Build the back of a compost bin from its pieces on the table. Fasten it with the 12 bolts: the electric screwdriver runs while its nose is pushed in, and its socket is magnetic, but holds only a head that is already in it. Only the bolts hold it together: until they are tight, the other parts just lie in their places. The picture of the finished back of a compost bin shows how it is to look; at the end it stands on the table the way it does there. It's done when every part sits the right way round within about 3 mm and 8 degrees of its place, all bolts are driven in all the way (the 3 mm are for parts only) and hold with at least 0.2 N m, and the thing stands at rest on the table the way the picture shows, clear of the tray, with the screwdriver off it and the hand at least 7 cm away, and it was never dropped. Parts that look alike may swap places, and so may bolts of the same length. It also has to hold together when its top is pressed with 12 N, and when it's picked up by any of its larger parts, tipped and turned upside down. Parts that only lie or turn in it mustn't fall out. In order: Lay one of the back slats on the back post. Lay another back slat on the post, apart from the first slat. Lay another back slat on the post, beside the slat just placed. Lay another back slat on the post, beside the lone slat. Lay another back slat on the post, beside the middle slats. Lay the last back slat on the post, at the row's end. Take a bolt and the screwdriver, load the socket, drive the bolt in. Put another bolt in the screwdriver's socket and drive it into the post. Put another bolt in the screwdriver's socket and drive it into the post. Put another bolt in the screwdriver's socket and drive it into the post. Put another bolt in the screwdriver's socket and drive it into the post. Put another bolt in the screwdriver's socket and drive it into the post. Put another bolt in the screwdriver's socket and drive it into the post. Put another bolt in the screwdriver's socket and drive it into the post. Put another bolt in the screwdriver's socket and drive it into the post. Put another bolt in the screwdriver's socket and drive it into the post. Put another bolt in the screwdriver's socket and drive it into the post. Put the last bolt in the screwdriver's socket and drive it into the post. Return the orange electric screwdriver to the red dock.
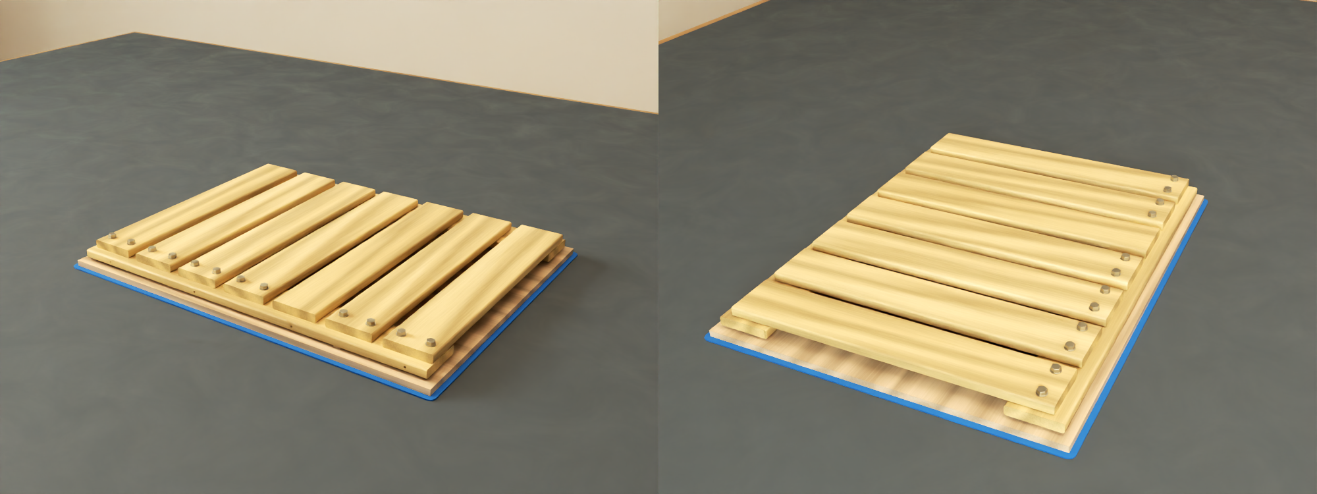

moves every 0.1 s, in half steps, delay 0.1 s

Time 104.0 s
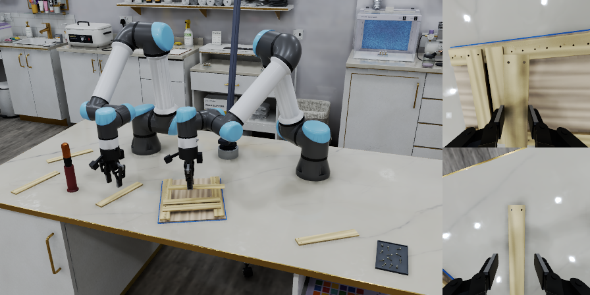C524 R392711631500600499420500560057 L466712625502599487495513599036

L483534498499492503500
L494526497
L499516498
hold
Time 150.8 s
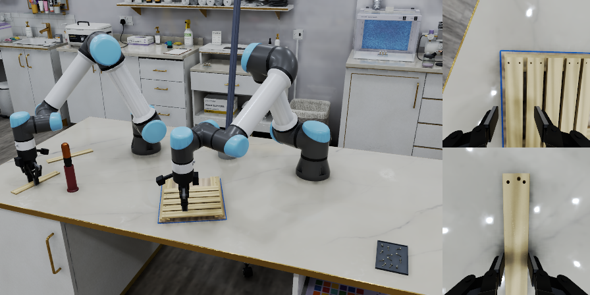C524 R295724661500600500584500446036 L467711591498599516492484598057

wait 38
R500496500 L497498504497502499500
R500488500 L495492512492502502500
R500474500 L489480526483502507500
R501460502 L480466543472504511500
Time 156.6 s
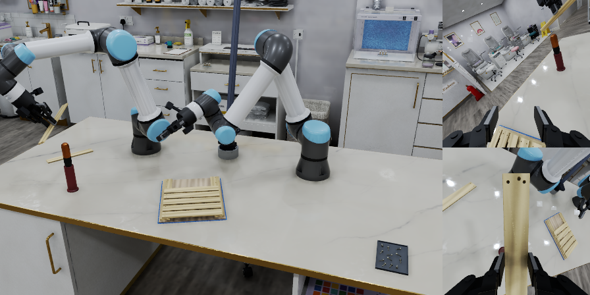C524 R332652654557577528581454464036 L439668646429536439458547577057

R591464482517492470500 L488506491
R595472477518492471500 L494502494
R598476475518492471500
R602478478518494471500
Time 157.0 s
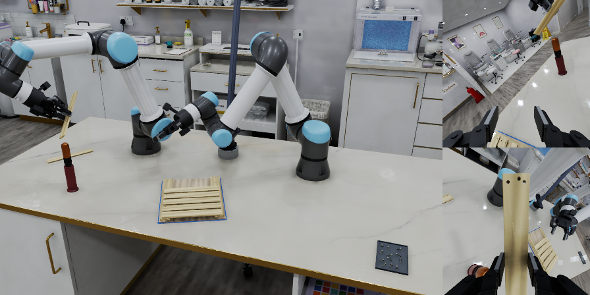C524 R352645650569560540573442462036 L437669644428535439457547577057

R601478480518494474500
R600478479519494476500
R599476477520496475500
R598476478521496477500
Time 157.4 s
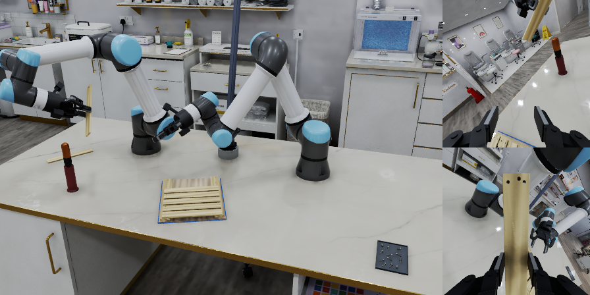C524 R374640646575541551564436458036 L437669644428535439457547577057

R598482478521496477500
R595498482522496478500
R589520483524496477500
R580542483523496480500
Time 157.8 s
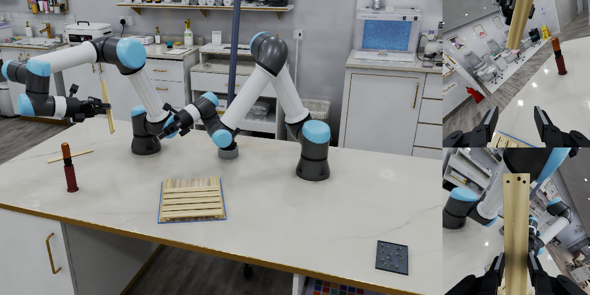C524 R395638642578520559555434449036 L437669644428535439457547577057

R570562482524496482500
R565574485525496484500
R560582485525496484500
R558584484524498486500
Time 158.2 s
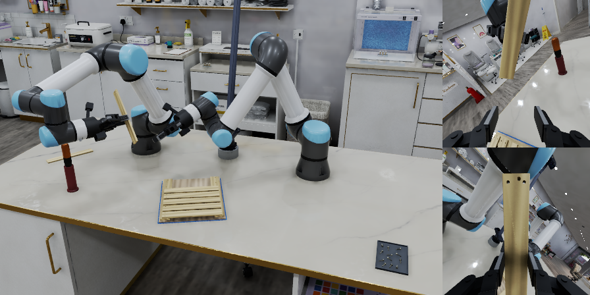C524 R410651638577497564548437439036 L437669644428535440457547577057

R560586485525498488500
R559584488525496488500
R556580490524496489500
R551572488523498492500
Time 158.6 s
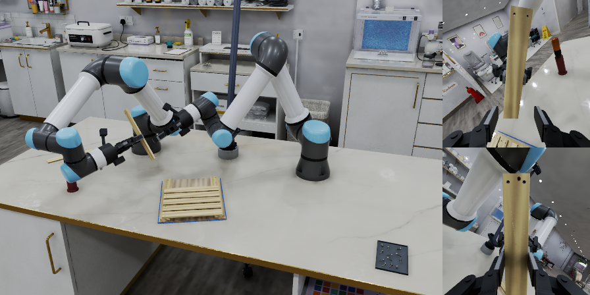C524 R423670635574478564544445429036 L437669644428535440457547577057

R543560490519498494500
R528542493511498496500
R516524496506500499500
hold
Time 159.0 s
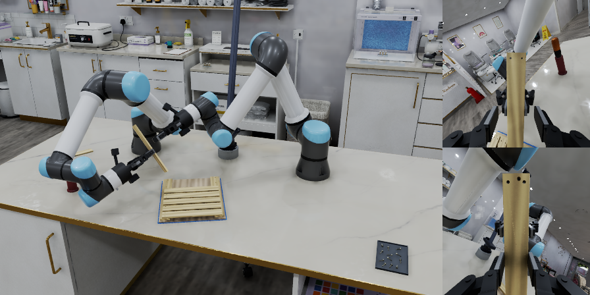C524 R431681634571467561543452424036 L437669644428535440457547577057

hold
hold
hold
hold
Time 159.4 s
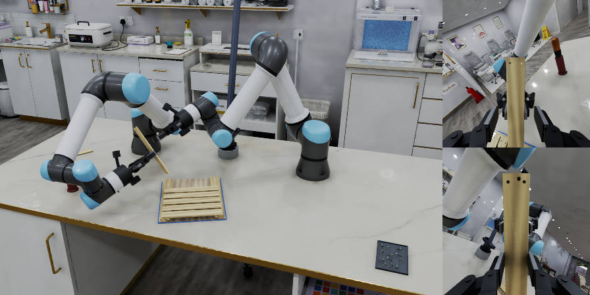C524 R431682633572466561543453423036 L437669644428535440457547577057

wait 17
L496502497
L492504493500500500492
L486506487
L482508485
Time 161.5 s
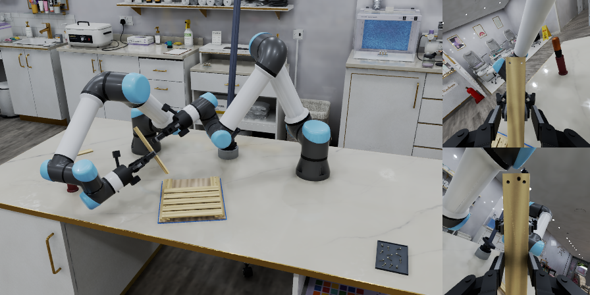C524 R431682633572467561543453423036 L435670643428535439457547577049

L481510483
L481510486499500503500
L483508486
L488506491
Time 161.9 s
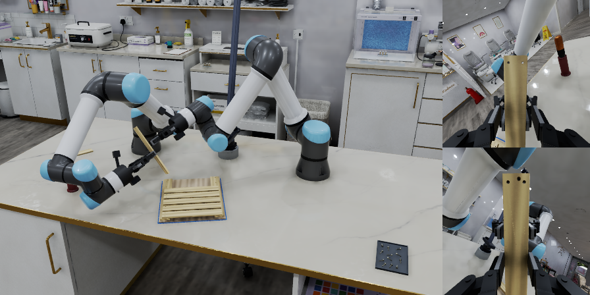C524 R431682633572467561543453423036 L431672639428534439457547577049

L493504492
L497502495
hold
hold
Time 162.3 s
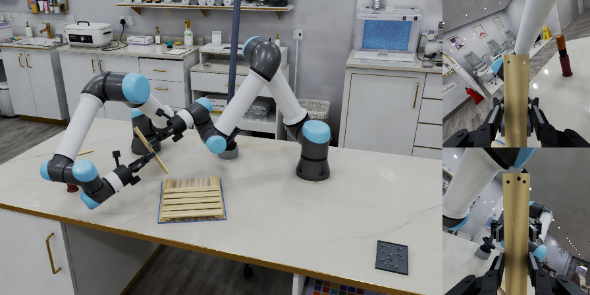C524 R431682633572467561543453423036 L430673638428534439457547577049

L500500500500502500491
hold
L500500500500500500500
hold
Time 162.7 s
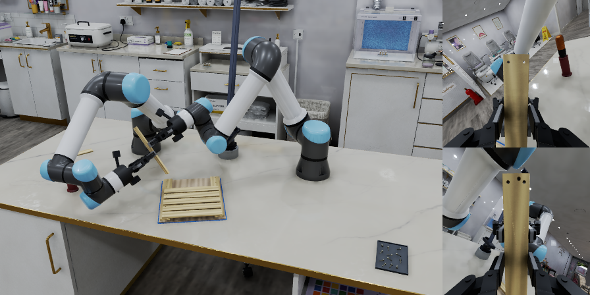C524 R431682633572466561543453423036 L430673638428534440457547577040

hold
L500500500500500500492
hold
hold
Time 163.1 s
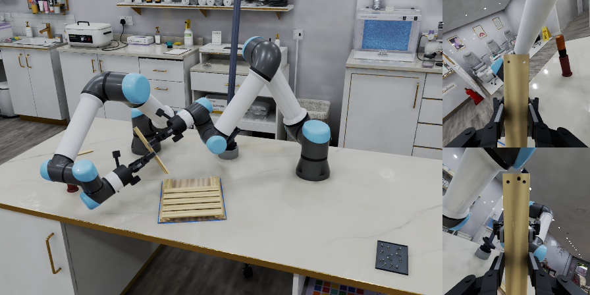C524 R431682633572467561543453423036 L430673638428534440457547577036

hold
L498500501500500500495
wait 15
R502500499500500500516
hold
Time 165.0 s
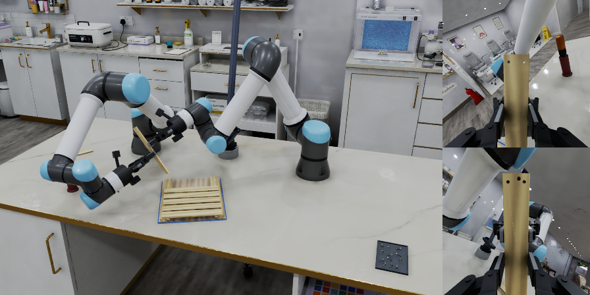C524 R431682633572466561543453423038 L430673638428534440457547577036

hold
hold
R497500499
R493504495
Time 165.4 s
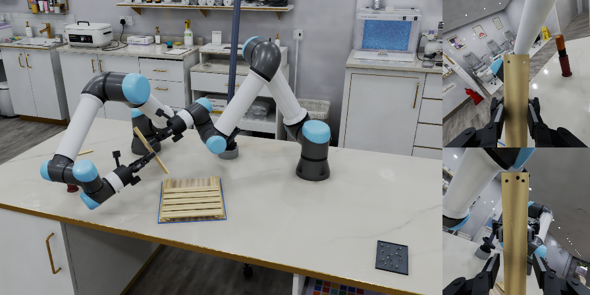C524 R431682633572466561543453423052 L430673638428534440457547577036

R484508488 L502498499
R470510478 L506496503
R456508474497502499500 L512498509501500497500
R447498486492506502500 L524510514505500488500
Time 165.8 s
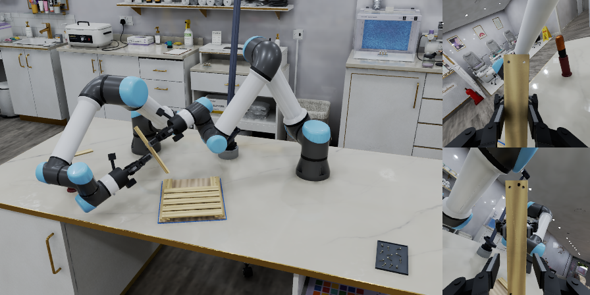C524 R425684629572467561543452423052 L431672639428534440458547578036

R444480506484508504500 L535526517510502476500
R446458530477512508500 L546548518519504460500
R448444547472516511500 L557570516529504445500
R448438554469516515500 L563580515535502439500
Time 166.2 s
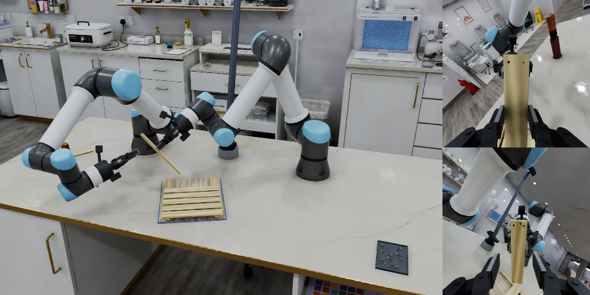C524 R413676635579480558539443428052 L441683643439560447472546584036

R447438557469516517500 L566586516539500435500
R446440560469514519500 L568586515543498433500
R445444562469514519500 L565584514544496435500
R442456564470516521500 L555578513539496442500
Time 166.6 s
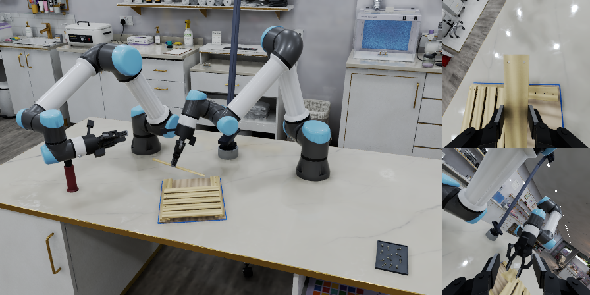C524 R401663647587504550539432438052 L455702646477593470489528595036

R438472566472514524500 L544572512532496455500
R433490569475514525500 L528560510521496472500
R429502574476514527500 L515550506510498485500
R428510577477514529500 L505536502503500494500
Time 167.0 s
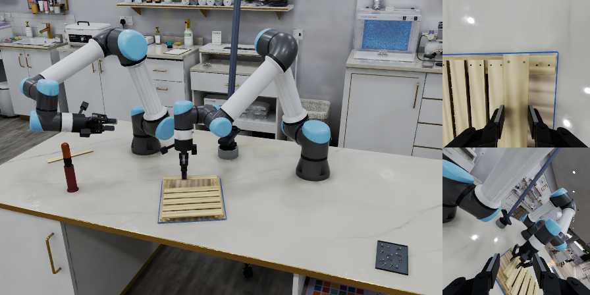C524 R387660663589528535544428446052 L462715648500599486492514599036

R428512577480514530500 L502520499
R427514575483514530500 L500508500
R427514575484514534500 L500504500500500500500
R425514576487514535500
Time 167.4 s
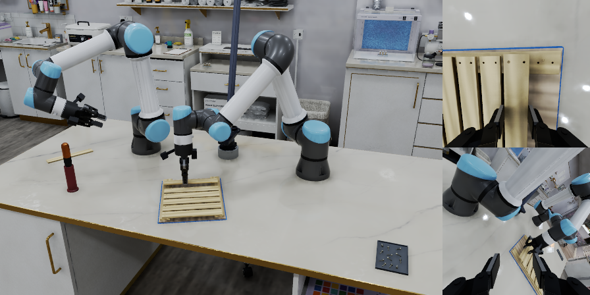C524 R370663679584551519553432450052 L462718648501599486492514599036

R428512577489514534500
R428514577490514535500
R425516576493514536500
R428522572494514535500
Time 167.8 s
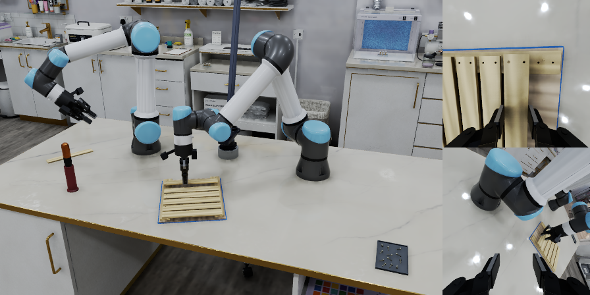C524 R354666696570572504562442448052 L462718648501599486492514599036

R433530569497516536500
R437542567500516537500
R438556562502516536504
R442570560504516537500
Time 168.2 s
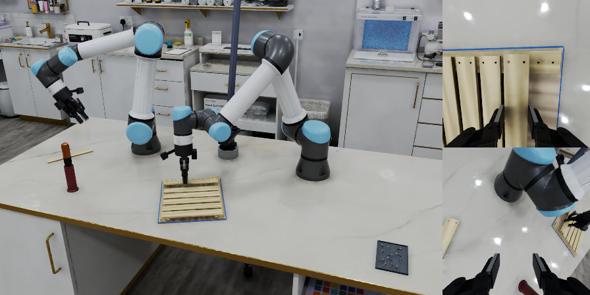C524 R340675711549587494568457440052 L462718648501599486492514599036

R447576557505518538503
R447578552507518537500
R446578551509518536500
R445578553511520537500
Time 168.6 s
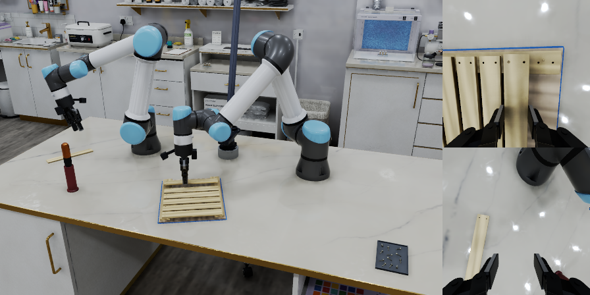C524 R328692723525597493567477429055 L462718648501599486492514599036

R448576554513520536500
R455572546512516530500
R464562534509514525500
R478544519507508517504
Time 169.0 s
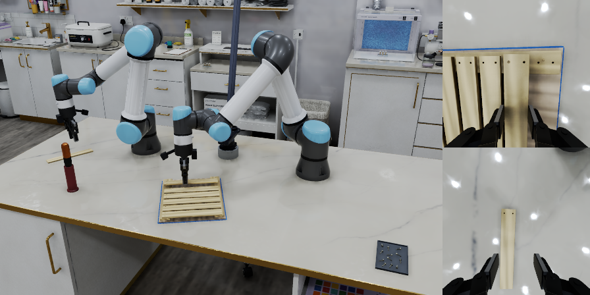C524 R318707733504600498560496420055 L462718648501599486492514599036

R491528509505504509500
R497512502503502505497
hold
hold
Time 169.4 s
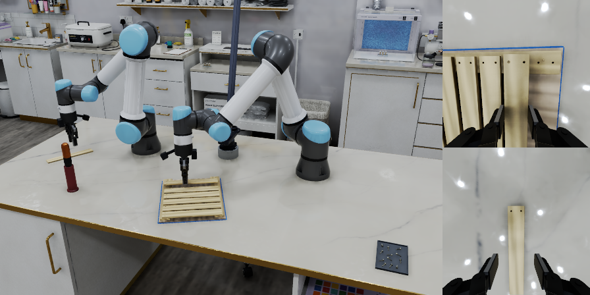C524 R317711734500600500558500418056 L462718648501599486492514599036

hold
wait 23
L501502502
L499506503
L499508503
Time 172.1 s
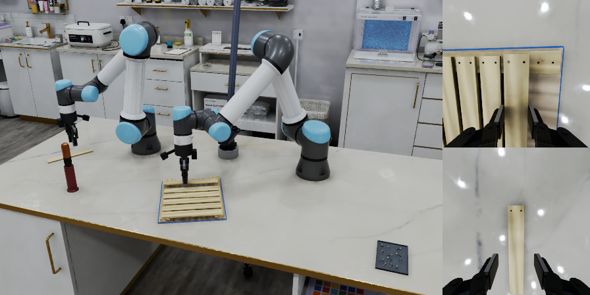C524 R317711734500600500558500419056 L462718648501599486492514599036

L501508502
L501506502498498501500
L501504502
L500504500500500500500
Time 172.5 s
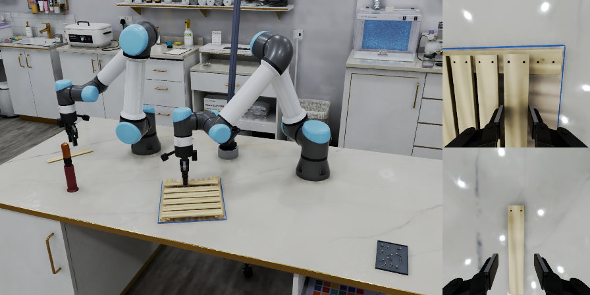C524 R317711734500600500558500419056 L462720649501599486491514599036

L500502500
hold
L500500500500500500514
L500500500500500500505
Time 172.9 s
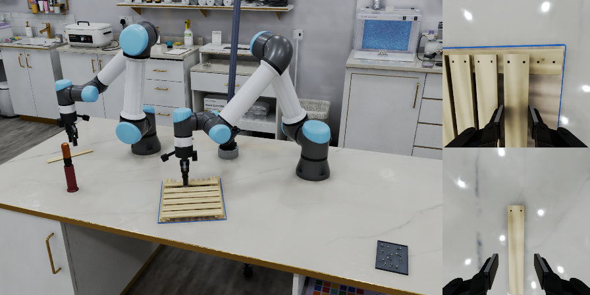C524 R317711734500600500558500419056 L462720649501599486491514599036

hold
hold
hold
hold
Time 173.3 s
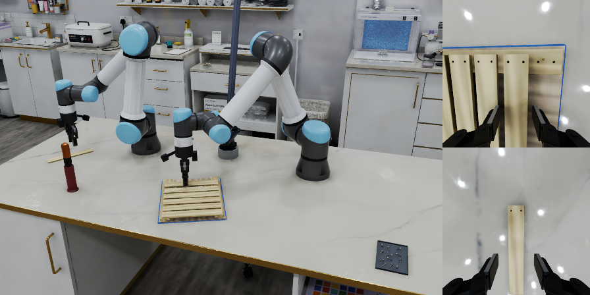C524 R317711734500600500558500419056 L462720649501599486491514599051

hold
hold
L500498500
L499496498
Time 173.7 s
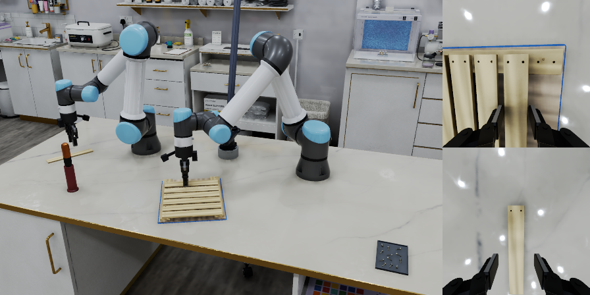C524 R317711734500600500558500419056 L462720649501599486491514599042

hold
L500498496
L502500495
hold
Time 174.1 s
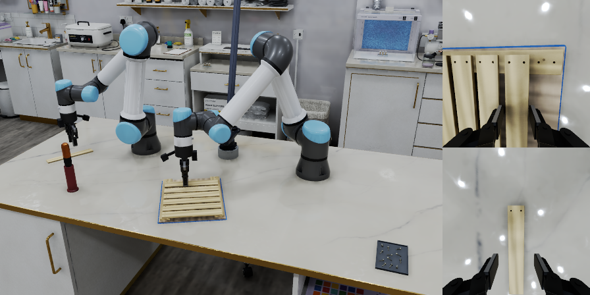C524 R317711734500600500558500419056 L462720648501599486491514599042

L501502497
L500502496
hold
hold
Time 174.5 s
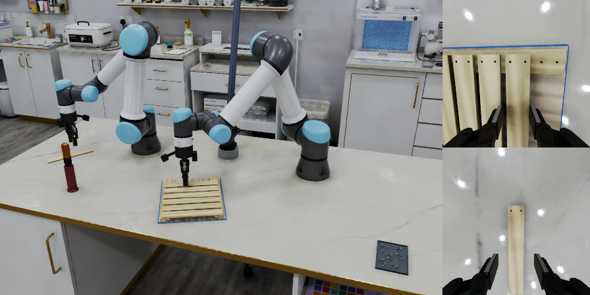C524 R317711734500600500558500419056 L462720647501599486491514599042

hold
L500500504
L500496504500500500503
L500488504
L499476503500500500508
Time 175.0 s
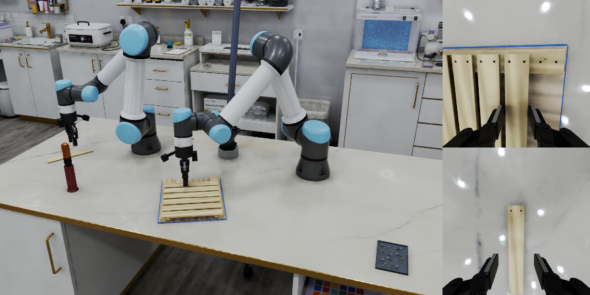C524 R317711734500600500558500419056 L462720648501599486491514599045

L499466503
L499464503500500500503
L501472502
L500484500
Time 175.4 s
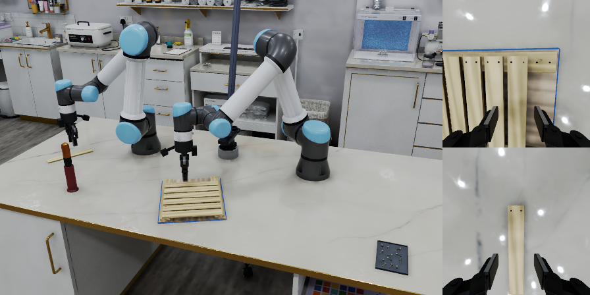C524 R317711734500600500558500419056 L462713648501599486491514599057

L500494500
hold
hold
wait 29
R500506500
